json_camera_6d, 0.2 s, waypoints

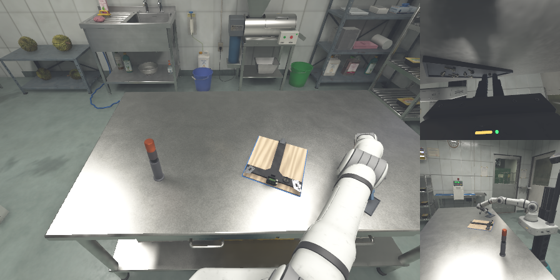R 625 224 800, -11 97 -20, 99 9 -9, 10. Base. Head 0 43. Camera 731, 0 -73 -69
{"arm": {"position": [0.625, 0.224, 0.800], "rotation": [0.070, 0.204, 0.976, 0.992, 0.089, -0.090], "gripper": 0.010}, "base": [0.000, 0.000, 0.000], "head": [0.008, 0.755]}

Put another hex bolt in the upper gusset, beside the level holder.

{"arm": {"position": [0.626, 0.226, 0.803], "rotation": [0.070, 0.204, 0.976, 0.992, 0.089, -0.090], "gripper": 0.010}, "base": [0.000, 0.000, 0.000], "head": [0.009, 0.756]}
